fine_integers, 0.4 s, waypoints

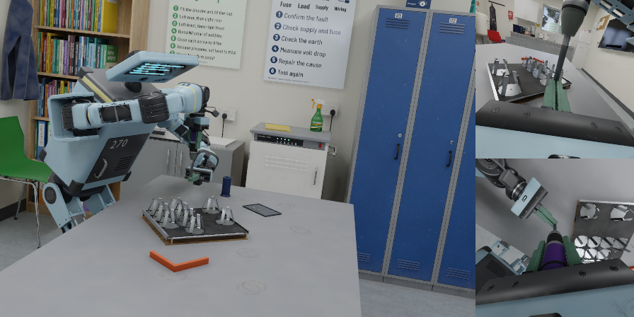R 380 95 268, 0 0 -100, 94 -33 0, 33. L 377 102 122, 24 -97 0, -97 -24 0, 2. Base. Camera 1483 -1687 649, -44 88 -20, 88 47 11
38016,9508,26774,-25578,-18150,-18,3300,37684,10238,12210,13845,-10818,13861,165,0,0,0

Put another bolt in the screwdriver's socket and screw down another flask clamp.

37890,9577,26782,-20134,-24088,-143,0,37637,10189,12301,13797,-10817,13875,0,0,-2,0
